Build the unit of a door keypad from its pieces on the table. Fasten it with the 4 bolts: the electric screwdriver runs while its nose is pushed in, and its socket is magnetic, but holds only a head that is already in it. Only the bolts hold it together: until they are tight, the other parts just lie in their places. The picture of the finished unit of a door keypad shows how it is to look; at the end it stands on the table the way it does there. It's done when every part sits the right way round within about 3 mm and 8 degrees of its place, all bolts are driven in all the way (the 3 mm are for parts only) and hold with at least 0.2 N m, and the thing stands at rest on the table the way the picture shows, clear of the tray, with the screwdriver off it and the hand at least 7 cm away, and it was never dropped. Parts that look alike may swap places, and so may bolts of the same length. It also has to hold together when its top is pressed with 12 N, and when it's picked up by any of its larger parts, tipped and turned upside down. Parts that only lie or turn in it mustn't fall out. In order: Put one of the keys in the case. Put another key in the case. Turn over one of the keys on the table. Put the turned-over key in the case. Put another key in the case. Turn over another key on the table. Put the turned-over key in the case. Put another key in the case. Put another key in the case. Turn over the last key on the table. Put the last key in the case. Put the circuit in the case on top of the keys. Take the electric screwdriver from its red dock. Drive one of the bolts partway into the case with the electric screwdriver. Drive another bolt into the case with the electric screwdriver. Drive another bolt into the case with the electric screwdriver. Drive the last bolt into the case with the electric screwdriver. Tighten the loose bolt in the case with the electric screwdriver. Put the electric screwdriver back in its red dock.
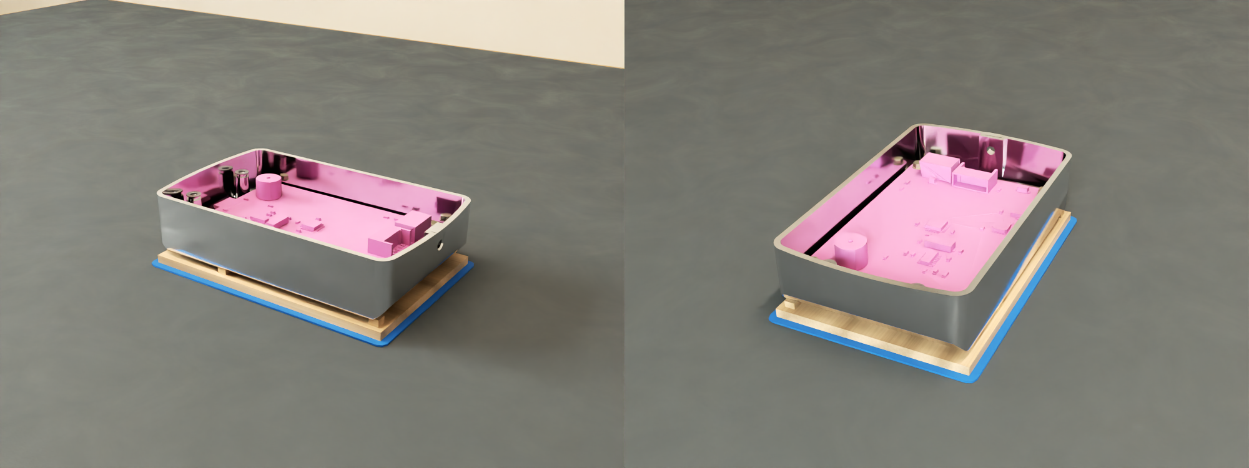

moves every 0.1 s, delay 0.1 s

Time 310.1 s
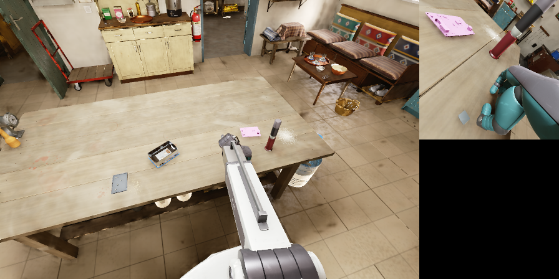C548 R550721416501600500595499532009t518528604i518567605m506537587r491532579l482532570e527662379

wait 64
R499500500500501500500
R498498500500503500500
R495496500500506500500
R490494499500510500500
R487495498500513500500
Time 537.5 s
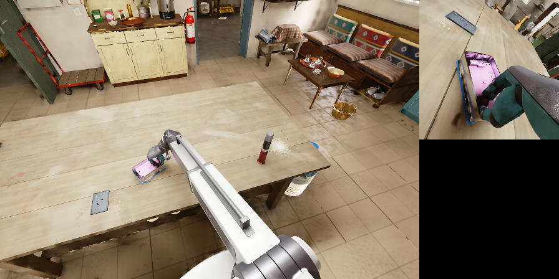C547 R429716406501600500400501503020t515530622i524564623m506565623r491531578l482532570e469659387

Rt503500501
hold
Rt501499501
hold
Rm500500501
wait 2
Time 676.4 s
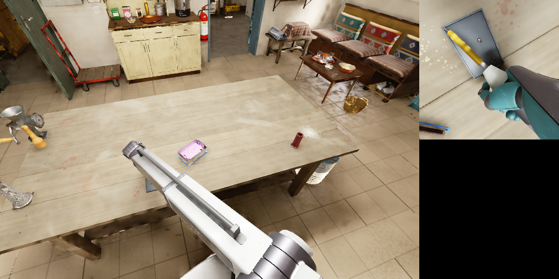C547 R422722407554559560440577478000t536565602i519532576m506529574r492525572l480528572e428664368

Rt498510494
hold
Rr500502481
hold
hold
Ri501499476
hold
Rm499501488
Ri500499476
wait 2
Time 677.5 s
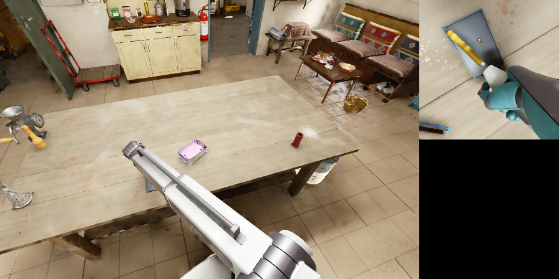C547 R422722407554559559440577478000t537565603i519532576m505529574r492525572l480528572e428664368

hold
Rm500500489
hold
Rt497510493
Rm501501488
Rr501502481
hold
hold
hold
Rr500502481
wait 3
Rm500501489
R501499500500499502500l502500474
R500499500499498503500
R499500500497496506500r499502481
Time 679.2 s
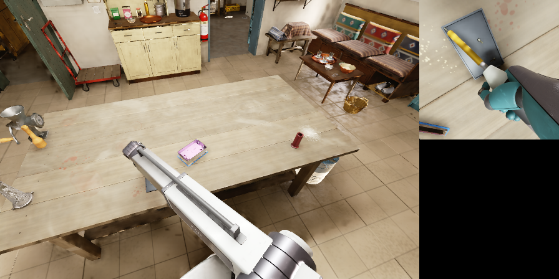C547 R422722407554560559440577478000t536565602i519532576m506529574r492525572l480528572e428664368

R498501500495494508500
R497501500494493510500
R497502500494493511500
R497502500493493511500
R496502499493492511500l503500474
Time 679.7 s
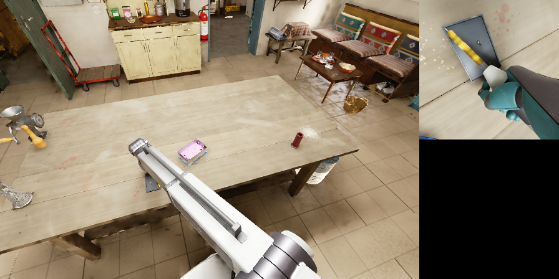C547 R420724406540571558433566466000t536565602i519531576m506529574r491525572l479528572e434662371

R496502499493492511500r500502481
R496501499493493511500i499499476
R497501499493493511500m499501489
R497501500494494510500
R498501500496495508500i500499476
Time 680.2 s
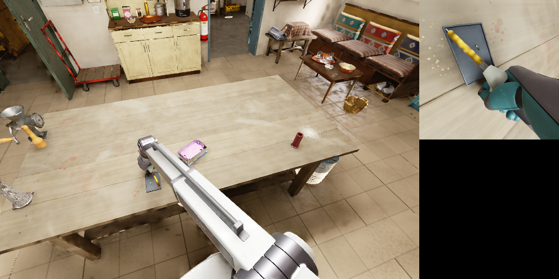C547 R416726405517584552427546449000t536565602i519532576m505529574r492525572l480528572e442663377

R499500500497496506500
hold
Rm500501489
hold
Rm501501489r501502481
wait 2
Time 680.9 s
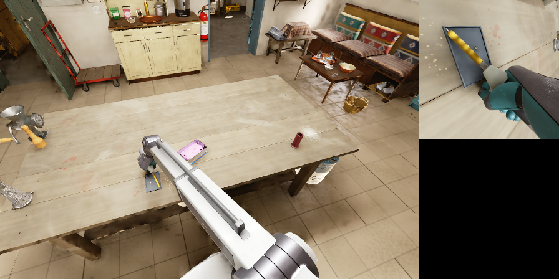C547 R415726405510587549427539445000t536565602i519531576m505529574r492525572l480528572e444664379

hold
hold
Rr500502481
hold
hold
hold
Ri501499476
hold
hold
Ri500499476
hold
hold
Rm500501489r499502481
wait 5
Rr500502481
hold
hold
Rm499501489
hold
hold
hold
Rm500501489
R501498501500500500500r501502481
R500496502
R499494502
R499492504m501501489
R498491506
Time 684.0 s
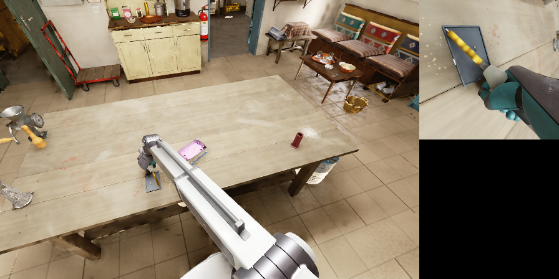C547 R415725405510587549427540445000t536565602i519531576m505529574r492525572l480528572e444663379

R497491510500500500500
R496492512
R497493511r500502481
R498494508
hold
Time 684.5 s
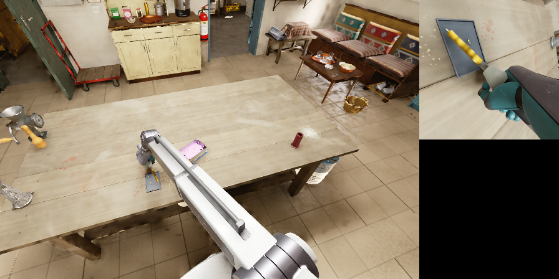C547 R413721410510587549427540445000t536565602i519531576m506529574r492525572l480528572e442660384

R500498502i499499476
hold
hold
Ri500499476m500501489
Rr499502481
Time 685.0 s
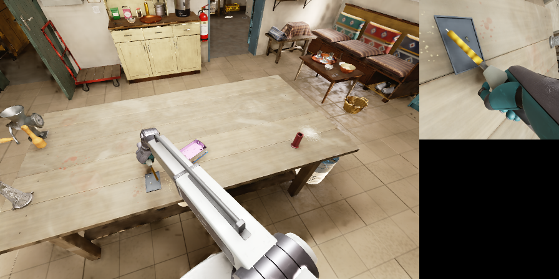C547 R413721411510586549427540445000t536565602i519531576m506529574r492525572l480528572e441660384

hold
hold
hold
hold
hold
Rr500502482
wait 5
Rr501502481
Ri501499476m499501488
hold
hold
Ri500499476
Rm500501489
hold
Rr500502481
hold
Rm501501489
hold
hold
hold
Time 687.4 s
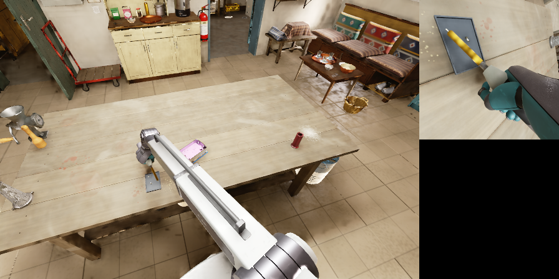C547 R413721411510586549427540445000t536565602i519531576m506529574r492525572l480528572e441660384

hold
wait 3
Rr499502481
R504497502500502499500
R508496506501504498500m500501488
R515493513503507496500
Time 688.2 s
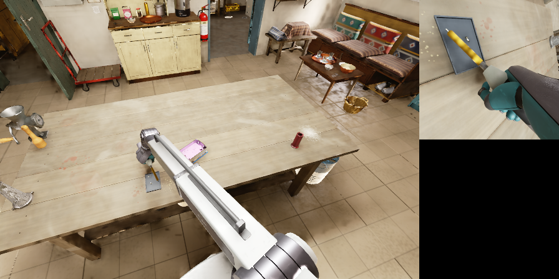C547 R414721412512586549426541446000t536565602i519531576m506529574r491525572l480528572e442659385

R522490520504511493500
R527488524505514492500
R530487525506516491500r500502482
R531485524507516492500
R532484524508516492500
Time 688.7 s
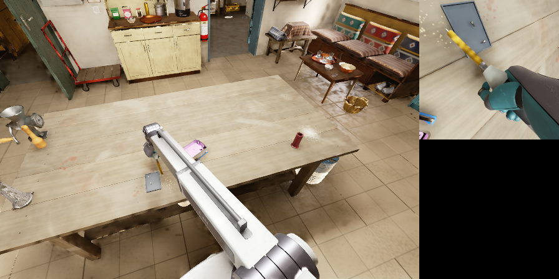C547 R427716422534579551423554468000t536565602i519531576m506529574r491525572l480528572e445654389

R532484523509516492500
R530483522509516493500
R529482519510515494500
R530481518510515494500r501502481l502500474
R531481517511515494500
